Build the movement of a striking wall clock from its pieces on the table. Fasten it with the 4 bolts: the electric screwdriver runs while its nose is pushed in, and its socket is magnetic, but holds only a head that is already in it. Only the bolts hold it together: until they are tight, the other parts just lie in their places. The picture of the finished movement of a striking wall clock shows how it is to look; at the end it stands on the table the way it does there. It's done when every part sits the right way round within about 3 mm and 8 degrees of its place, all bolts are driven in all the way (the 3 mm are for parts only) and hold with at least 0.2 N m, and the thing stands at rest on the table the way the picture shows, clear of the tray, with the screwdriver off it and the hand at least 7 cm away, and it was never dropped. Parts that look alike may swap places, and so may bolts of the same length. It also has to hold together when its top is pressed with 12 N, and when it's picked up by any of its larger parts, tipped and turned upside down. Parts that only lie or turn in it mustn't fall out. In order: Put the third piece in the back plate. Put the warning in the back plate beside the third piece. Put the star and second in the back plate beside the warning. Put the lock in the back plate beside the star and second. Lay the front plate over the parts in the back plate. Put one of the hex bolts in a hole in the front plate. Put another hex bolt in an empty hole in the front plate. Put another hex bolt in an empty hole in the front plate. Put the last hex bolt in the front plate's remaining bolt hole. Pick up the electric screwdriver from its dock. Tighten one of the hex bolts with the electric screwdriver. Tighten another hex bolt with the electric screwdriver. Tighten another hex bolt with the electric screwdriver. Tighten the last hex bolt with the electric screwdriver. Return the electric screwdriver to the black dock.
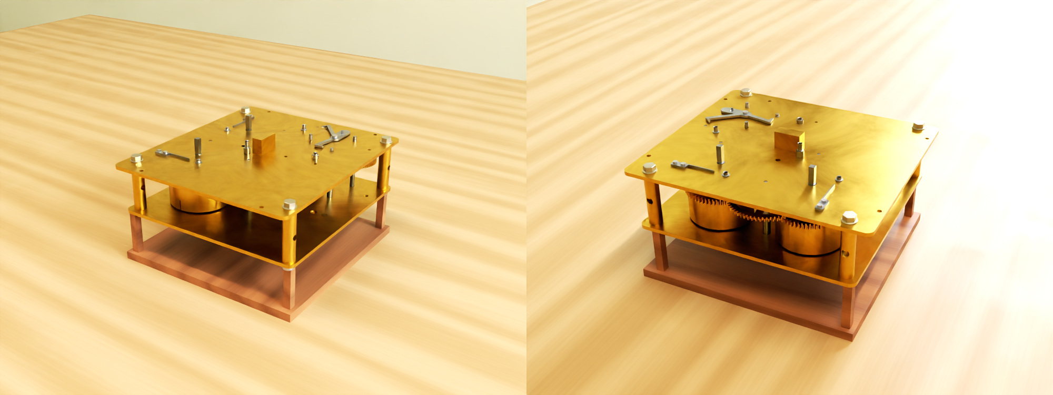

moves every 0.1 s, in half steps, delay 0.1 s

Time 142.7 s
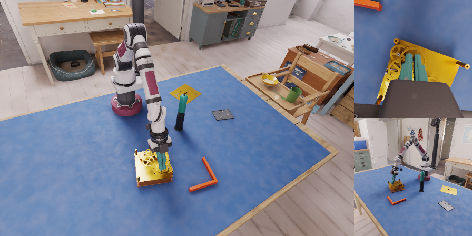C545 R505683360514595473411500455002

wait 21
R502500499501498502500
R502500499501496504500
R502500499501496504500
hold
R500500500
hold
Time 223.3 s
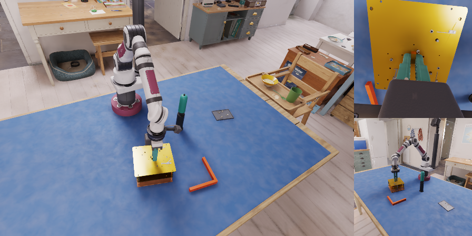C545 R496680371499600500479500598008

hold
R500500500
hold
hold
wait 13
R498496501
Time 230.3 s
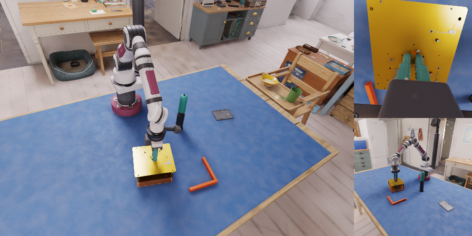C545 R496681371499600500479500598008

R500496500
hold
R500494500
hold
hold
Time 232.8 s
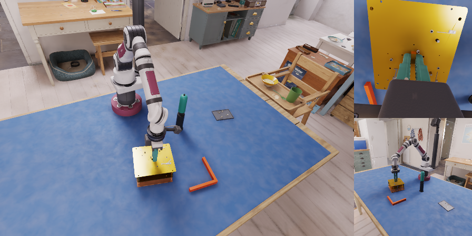C545 R496681371499600500478500598008

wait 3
R502494499
hold
R500494500500502500500
R499496498
hold
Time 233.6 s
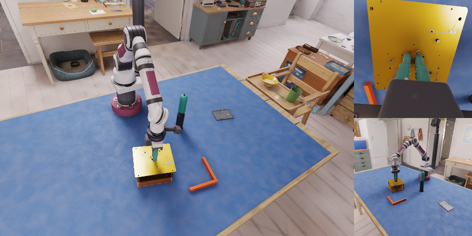C545 R496681371498600500479500598008

R500498500500502500500
hold
R502500499
hold
hold
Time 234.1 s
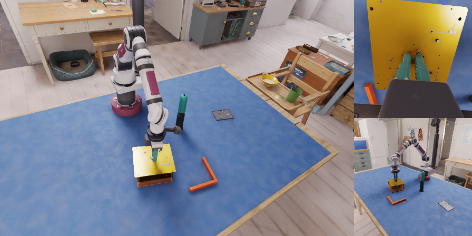C545 R496681371498600500480499598008

hold
hold
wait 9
R501498497499500498500
hold
R501496497500500500500
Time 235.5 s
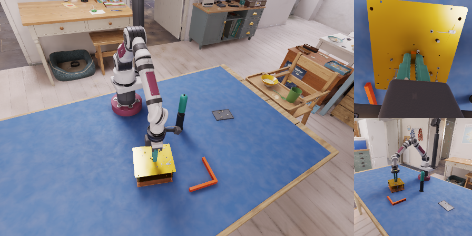C545 R496681370499600500479499598008

R501498497
hold
R501500497
R499502498
hold
R500502500
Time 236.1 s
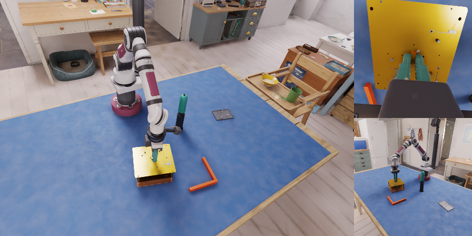C545 R496682370499600501479499598008

hold
R500504500
hold
hold
hold
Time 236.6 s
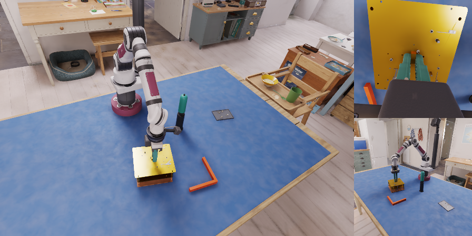C545 R496682371499600501479499598008

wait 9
R500500500
R500502500500500500515
R500500500500500500510
hold
hold
hold
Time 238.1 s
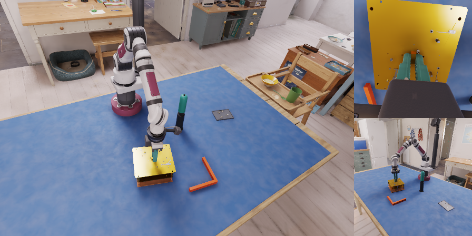C545 R496682371498600500479499598008

hold
hold
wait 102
R500496500
R500488500
R504478501
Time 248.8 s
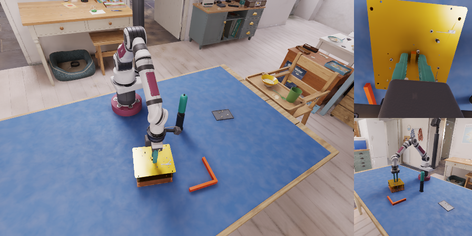C545 R496682371498600500479499598018

R516468503499498498500
R536468507
R566482514499496498500
R590496523499494498500
R601504531499494496500
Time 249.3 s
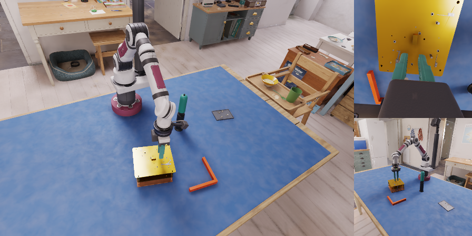C545 R504675372499600499477500597018

R603506537501494496500
R601506542501492496500
R600508547500492494495
R598508552500494494500
R595510557500494494500
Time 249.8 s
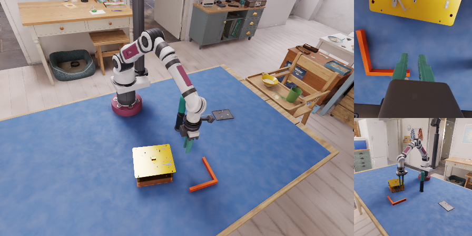C545 R532676382502600499471501596018

R592512560500494494500
R589512565501494496500
R584512569503494495500
R581514572503494495500
R577514578503494495500
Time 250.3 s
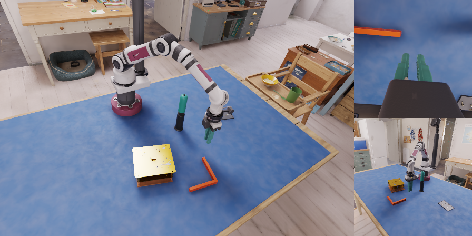C545 R557679399505600499465502594013

R574514581502494493500
R569514585502494493500
R563516586503492495500
R562516589503492497500
R558518592503494497500
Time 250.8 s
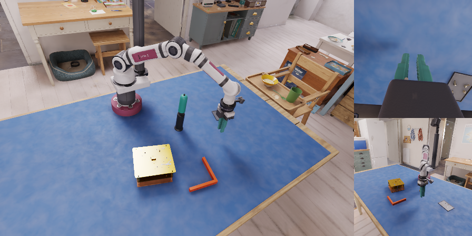C545 R576683421508600501460502591013

R555518595503496497500
R552518597504494494500
R546520599504494494500
R540520600503494497500
R538522599503494497500
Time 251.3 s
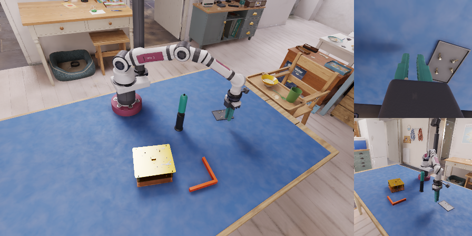C545 R591687447510599504455501589013

R531528587503496497500
R523534562503496497500
R515534537504498499500
R508530516
R504520505
